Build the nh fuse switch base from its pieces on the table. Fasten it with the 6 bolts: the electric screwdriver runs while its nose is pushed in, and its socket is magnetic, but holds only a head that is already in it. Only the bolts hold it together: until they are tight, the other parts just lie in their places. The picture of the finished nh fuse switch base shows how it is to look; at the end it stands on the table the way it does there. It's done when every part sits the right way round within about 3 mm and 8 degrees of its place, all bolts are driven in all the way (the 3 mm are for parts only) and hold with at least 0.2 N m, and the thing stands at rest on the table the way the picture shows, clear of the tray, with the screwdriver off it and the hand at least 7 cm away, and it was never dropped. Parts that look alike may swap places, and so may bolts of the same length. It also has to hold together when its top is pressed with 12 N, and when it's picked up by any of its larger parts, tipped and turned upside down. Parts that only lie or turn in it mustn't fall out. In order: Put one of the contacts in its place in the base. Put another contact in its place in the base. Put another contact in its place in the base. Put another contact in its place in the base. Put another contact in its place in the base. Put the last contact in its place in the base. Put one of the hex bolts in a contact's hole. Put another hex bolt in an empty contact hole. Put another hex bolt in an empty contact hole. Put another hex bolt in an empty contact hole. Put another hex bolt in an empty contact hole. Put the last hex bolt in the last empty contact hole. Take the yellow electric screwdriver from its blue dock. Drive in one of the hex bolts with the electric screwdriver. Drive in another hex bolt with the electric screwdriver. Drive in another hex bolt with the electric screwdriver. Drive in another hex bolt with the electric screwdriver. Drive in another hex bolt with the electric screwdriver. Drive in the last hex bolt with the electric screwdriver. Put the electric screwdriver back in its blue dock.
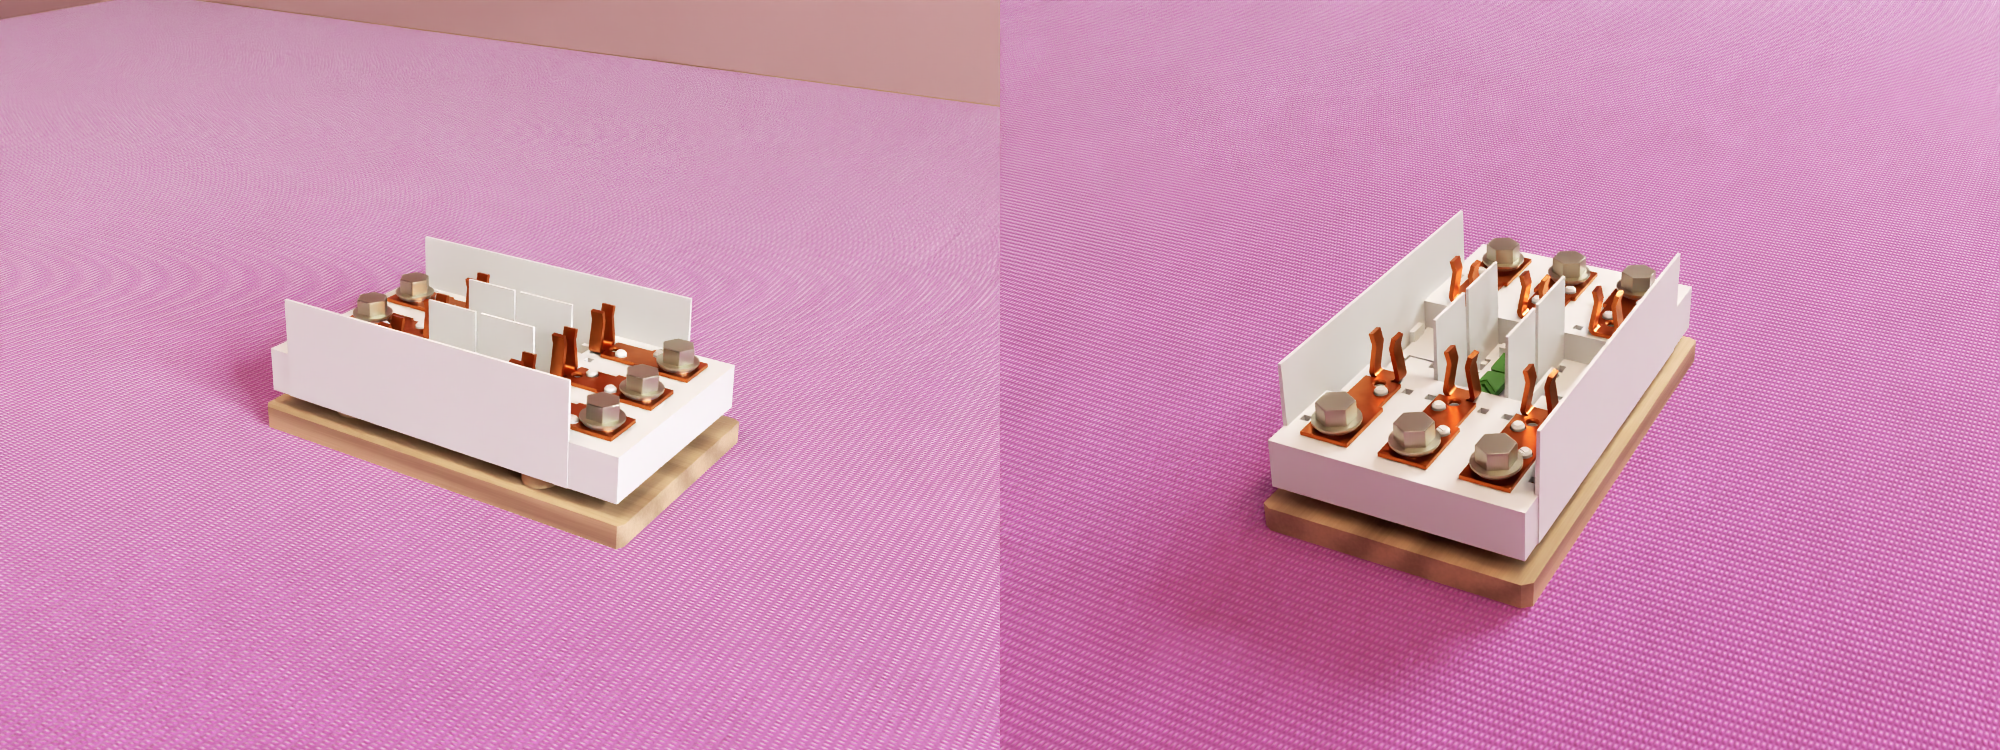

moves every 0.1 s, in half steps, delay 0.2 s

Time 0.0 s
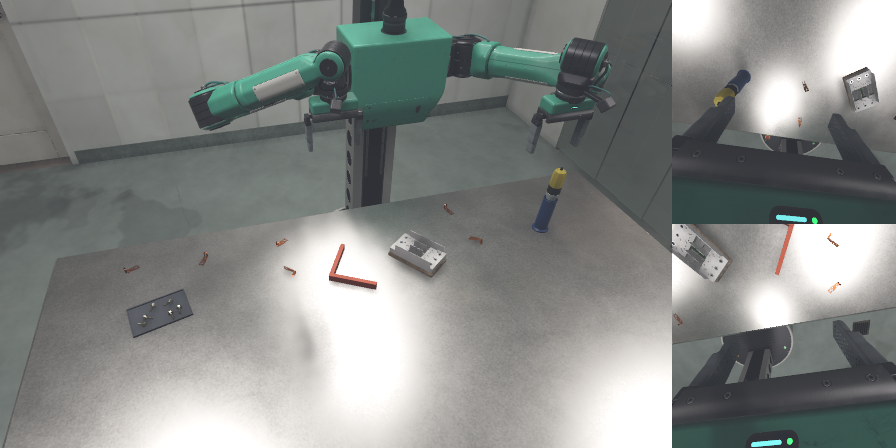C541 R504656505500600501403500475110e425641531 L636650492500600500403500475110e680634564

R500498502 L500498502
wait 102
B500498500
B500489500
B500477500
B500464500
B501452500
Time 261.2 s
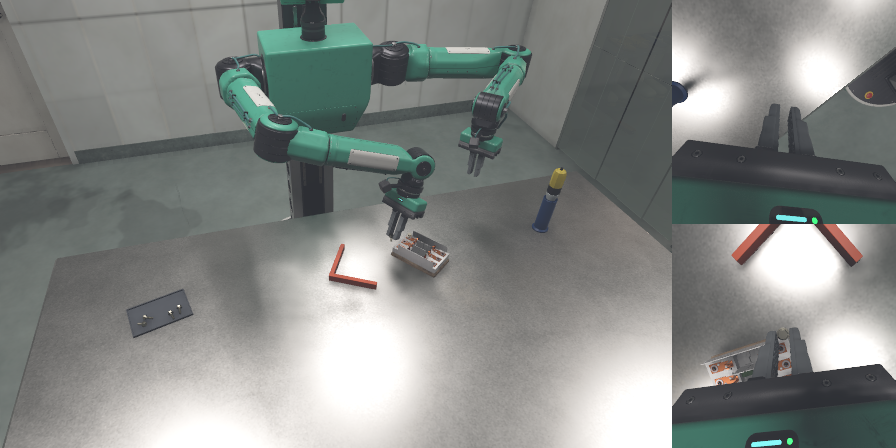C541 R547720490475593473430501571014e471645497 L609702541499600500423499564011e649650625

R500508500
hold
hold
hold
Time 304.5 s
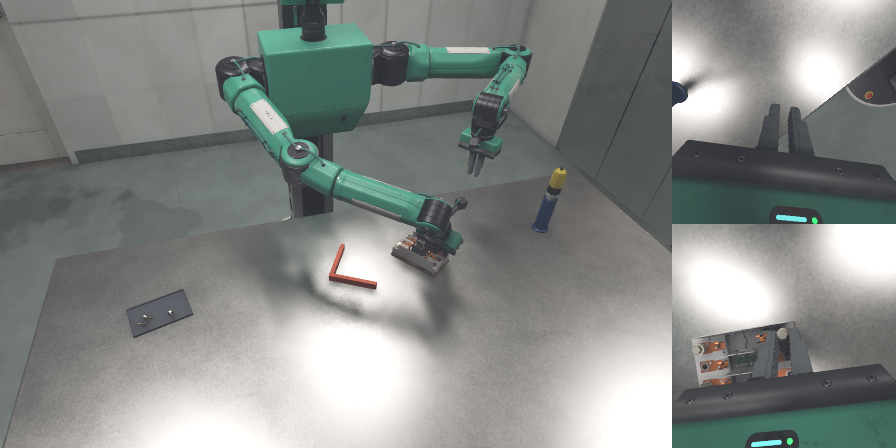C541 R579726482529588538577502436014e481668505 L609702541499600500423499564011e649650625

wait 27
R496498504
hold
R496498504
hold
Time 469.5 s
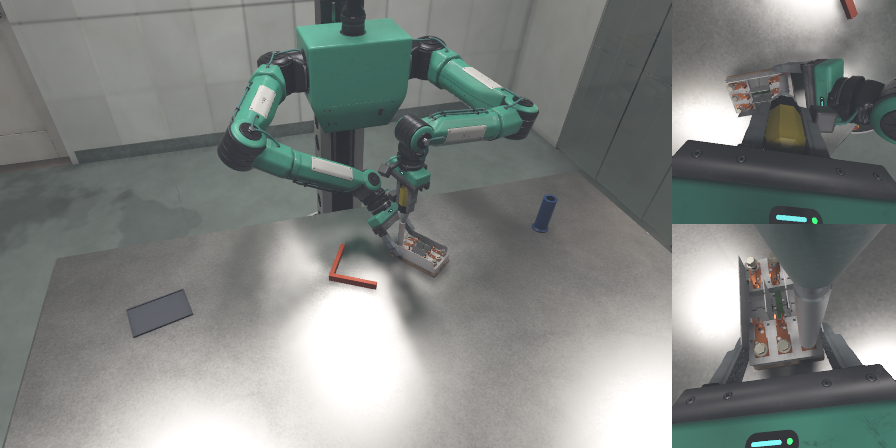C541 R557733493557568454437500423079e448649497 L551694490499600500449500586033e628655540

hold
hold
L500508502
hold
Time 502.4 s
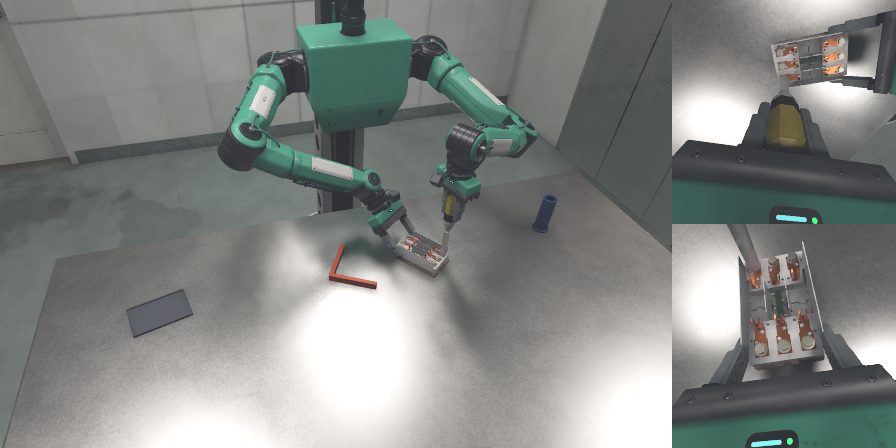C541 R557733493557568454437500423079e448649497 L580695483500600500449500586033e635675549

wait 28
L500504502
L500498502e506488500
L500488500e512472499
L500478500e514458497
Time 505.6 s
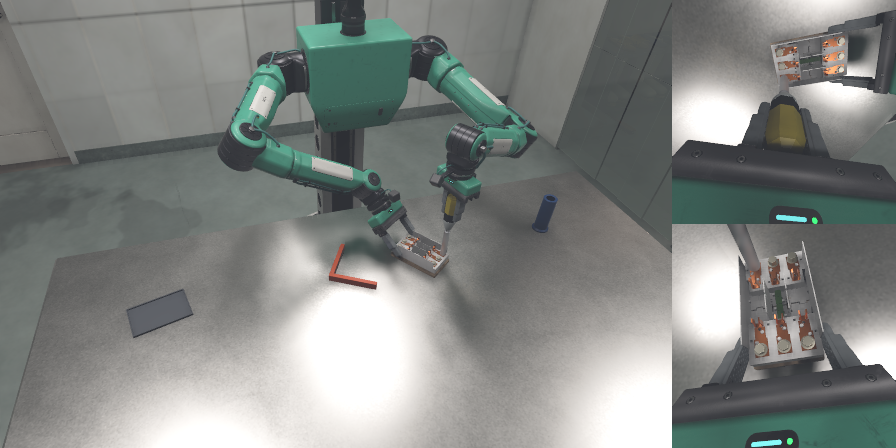C541 R557733493557568454437500423079e448649497 L580695483500600500449500586033e636674549

L500468502e514452497
L500458502e512446497
L512458507498498500500e522442505
L529456512500492500500e535434516
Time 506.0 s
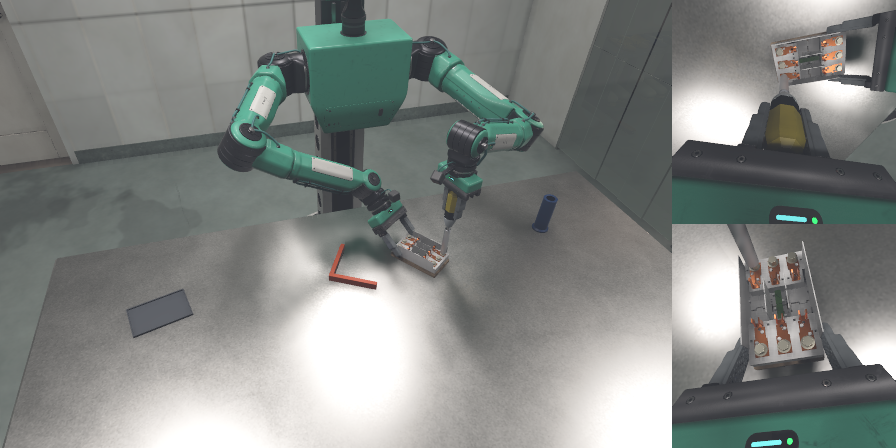C541 R557733493557568454437500423079e448649497 L580691482499600500449500586033e638667549

L554458526500486500500e556428536
L576464537500482500500e569426555
L591468544500478500500e572442567
L593468546500476500500e565448572
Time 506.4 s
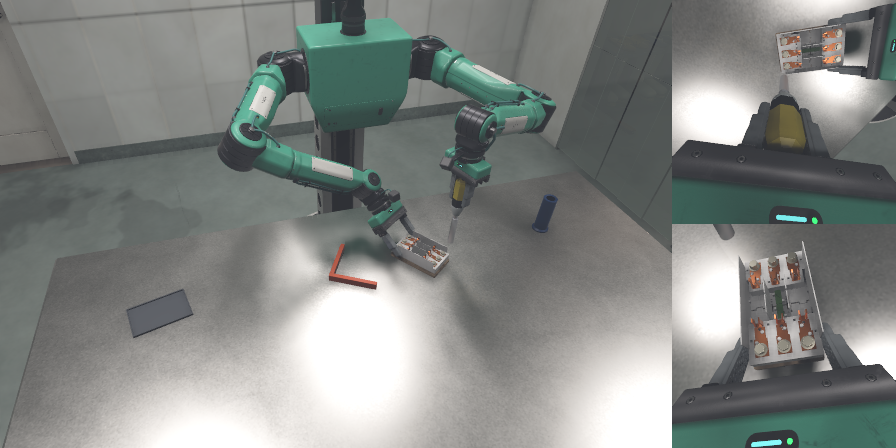C541 R557733493557568454437500423079e448649497 L586683485500600500444500583033e646654552

L593474544500478500500e557464572
L593470542500478500500
L593470542502476500500
L591472544502476500500e542492567
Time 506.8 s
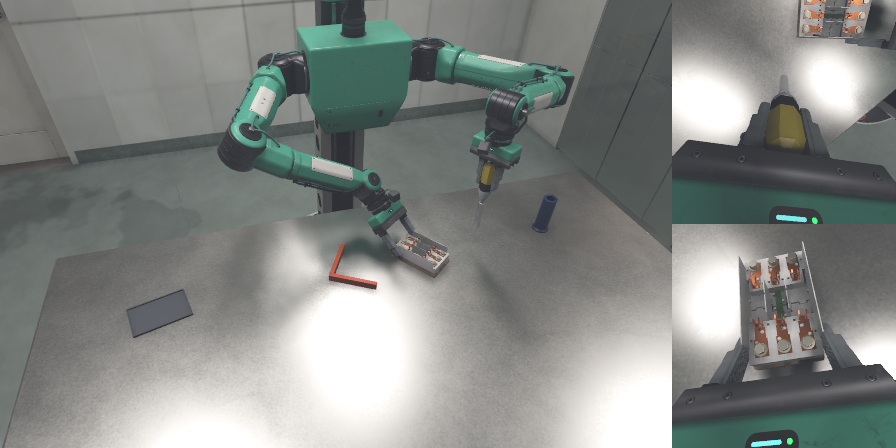C541 R557733493557568454437500423079e448650497 L608677495500600499430500572033e662642571

L591472542500478500500
L591472542500478500500
L593472542500476500500
L594470540500476500500e526492562
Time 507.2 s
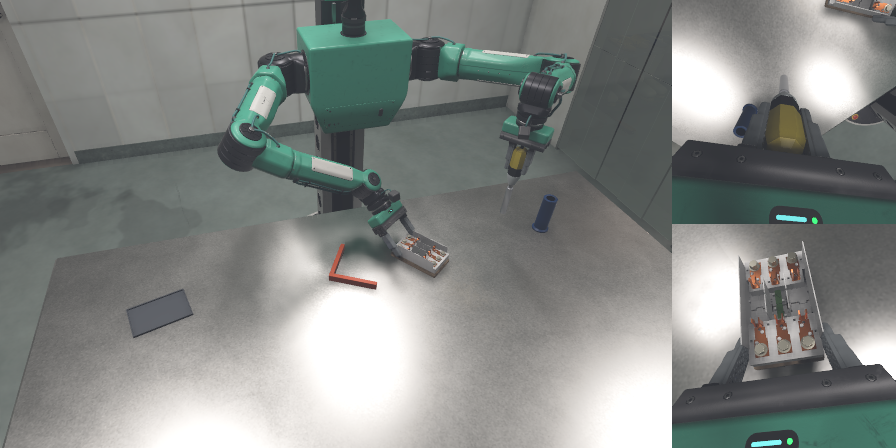C541 R557733493557568454437500423079e448650497 L625672503499600499421500561033e669641582

L593470542500478498500
L591474542500478498500
L587482542500478500500
L580490537500480500500
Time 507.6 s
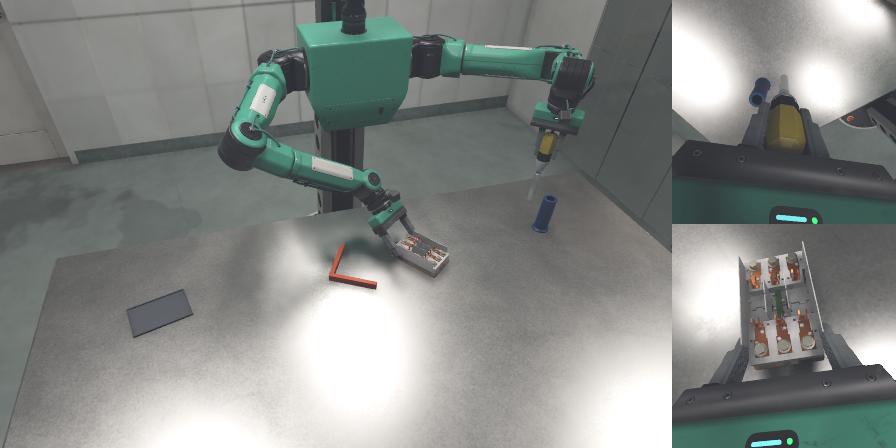C541 R557733493557568454437500423079e448649497 L647666513500600499411500545033e676640599

L554504526500486500500
L525518514
L506516504500498498500
hold
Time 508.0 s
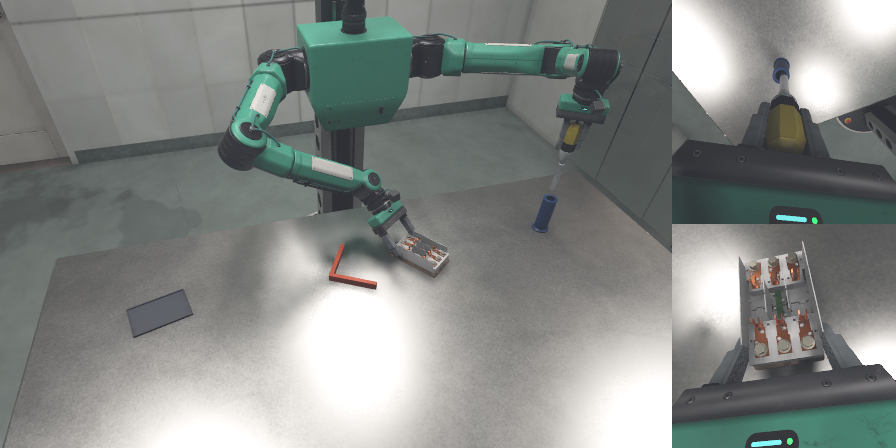C541 R557733493557568454437500423079e448649497 L662666519499600499406499533033e678641607

hold
L496496500
hold
hold
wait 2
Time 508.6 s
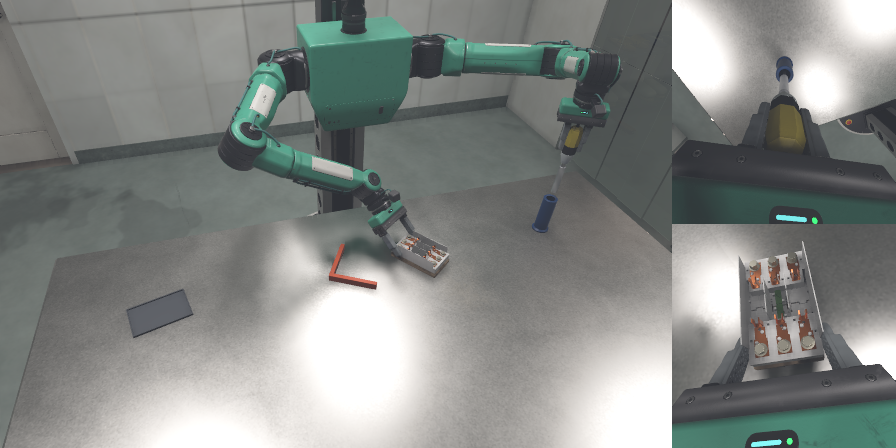C541 R557733493557568454437500423079e448649497 L662668520500600499406500533033e678642607

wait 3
L498498500
L498500500
L496504500
L496508502
L496514502
L496516502502500502500
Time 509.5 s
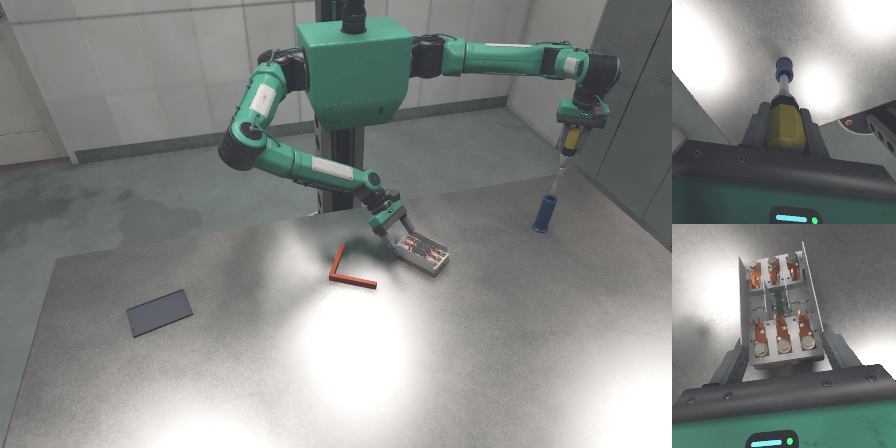C541 R557733493557568454437500423079e448649497 L662669519500600499406500533033e678642607

L496522502
L498532500500500500500
L498542500
L498550502
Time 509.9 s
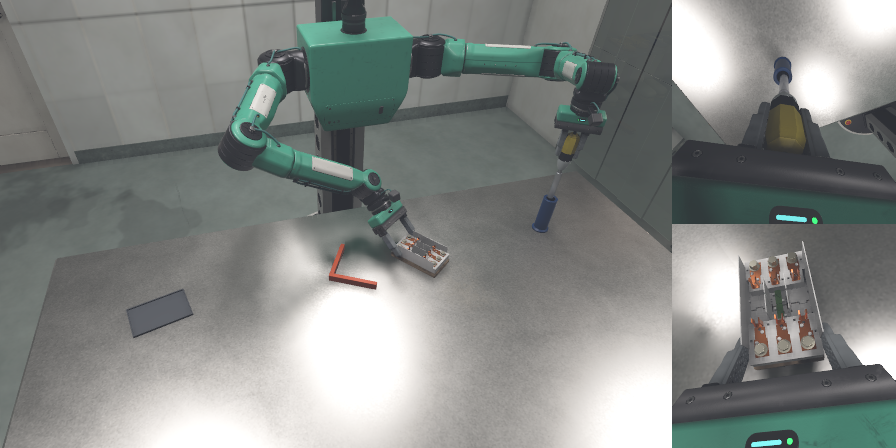C541 R557733493557568454437500423079e448649497 L662674520499600500406499533033e678643608

L498552502
L498552502
L498550502
L498548500
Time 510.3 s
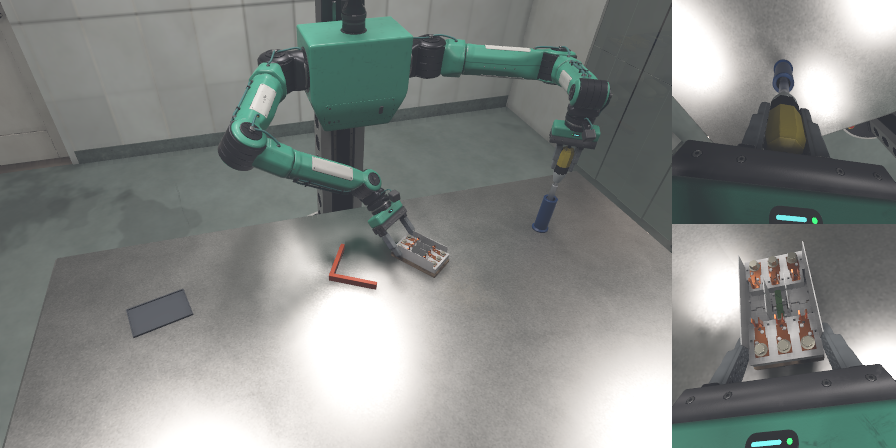C541 R557733493557568454437500423079e448649497 L662686520499600499406499533033e679647610

L498540500
L498526500
L498512500
L498502500
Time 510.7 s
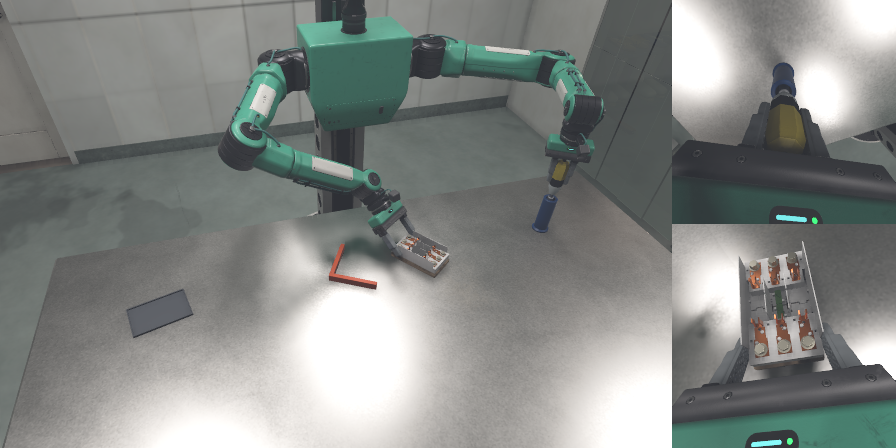C541 R557733493557568454437500423079e448649497 L662695520499600499406499533033e679650611

hold
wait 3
L498498500
L498504500
L498508502
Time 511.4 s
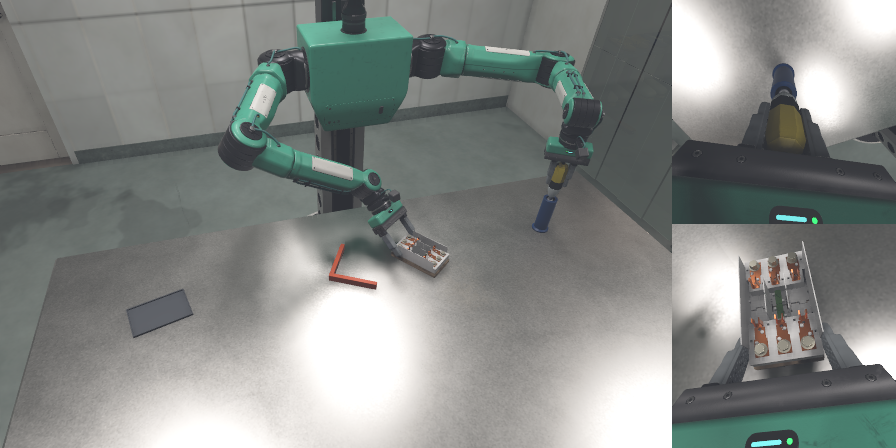C541 R557733493557568454437500423079e448649497 L662696520499600499406499533033e679650611

L498508502
L498508502
L498506500498500500500
L500506500e500496500
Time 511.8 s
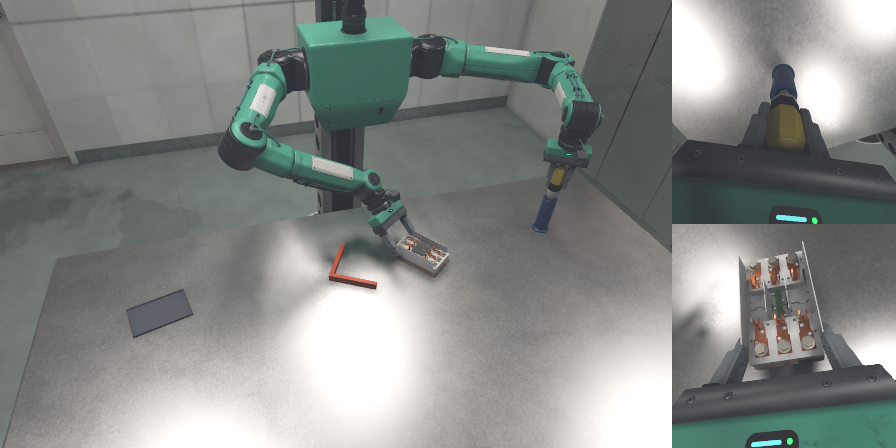C541 R557733493557568454437500423079e448649497 L662699520499600499406499533033e679651612

L500504502
L498504502
L498504502
L498504502
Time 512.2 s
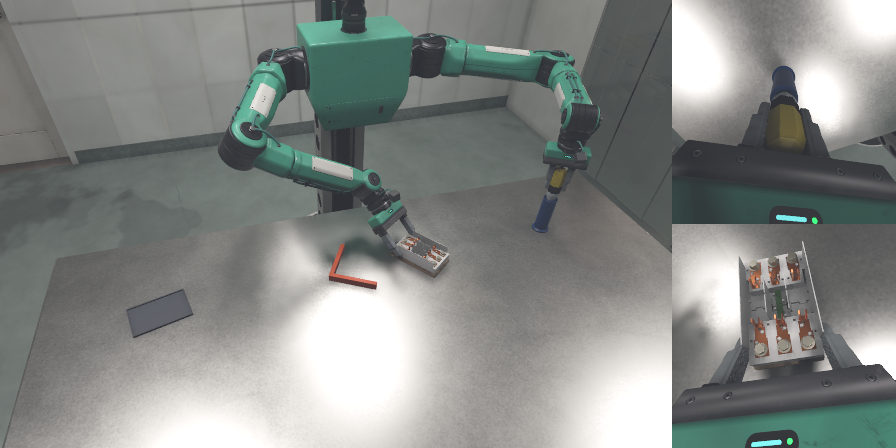C541 R557733493557568454437500423079e448649497 L662700520499600498406500533033e679650612

hold
hold
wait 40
R498512502 L498502504502500500529
R498504502
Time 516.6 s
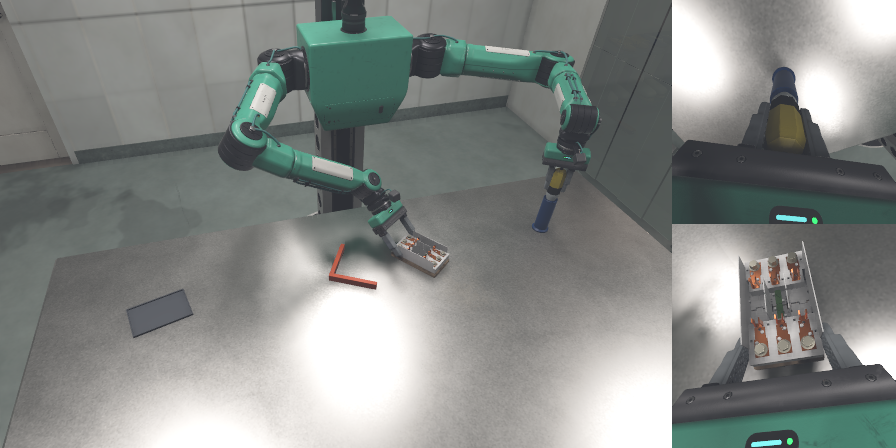C541 R557733493557568454437500423079e448649497 L662701519499600498406500533033e679651612

R498500504 L498494502
L498478502
R498500504502500502521 L498456502
L498432504
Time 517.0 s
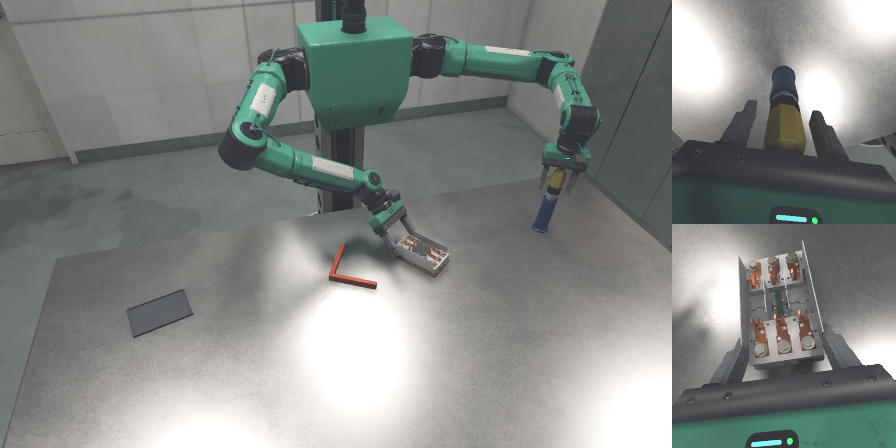C541 R557733493556569454436500423079e448649497 L662701520499600498406499533062e679650612

R498498502 L498418502
R496492502 L496416502
R494484504 L496430502
R492476505 L496450502
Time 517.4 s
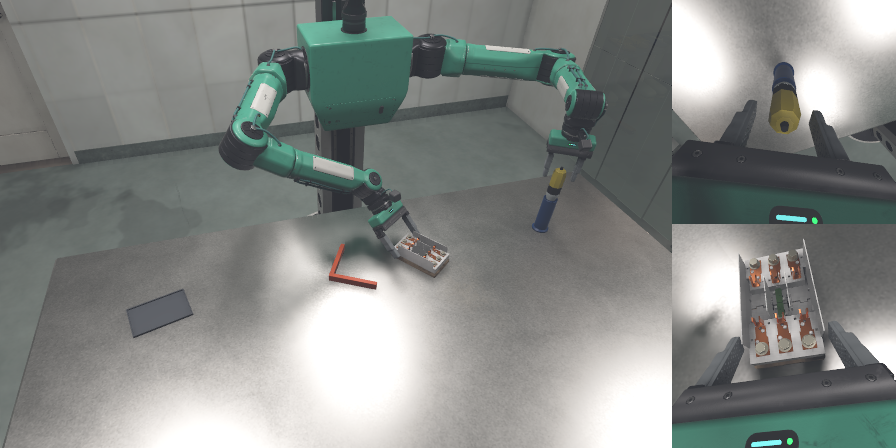C541 R557733494556569454437500423100e449648497 L662687520499600498406500533062e679647611

R487462511 L498472502
R479442517
R468428524 L498496502
R460422531
